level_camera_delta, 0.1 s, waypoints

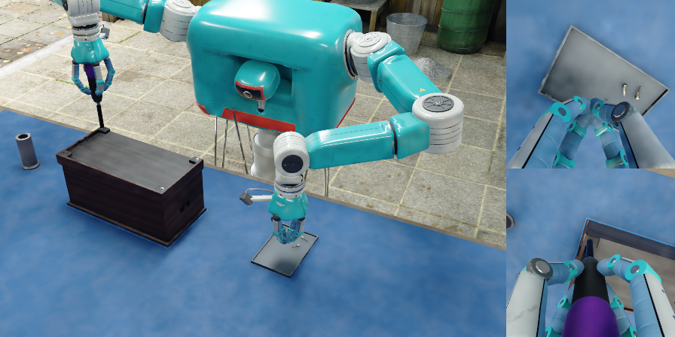R -375 574 1185, 0 100 -1, 54 -1 -84, 22, tips 0 -18 122, 18 0 122, 0 17 123, -18 0 122. L 76 782 887, 0 100 0, -73 0 68, 0, tips 0 6 124, 6 0 124, 0 -5 123, -5 0 123. Base. Camera 837, 0 56 83, 100 0 0

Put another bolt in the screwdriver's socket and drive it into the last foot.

R500506500500500498486t500523486i466496476m501468477r534496475 L499497500501501500500t500483489i477500484m500521486r523500484 B500500500
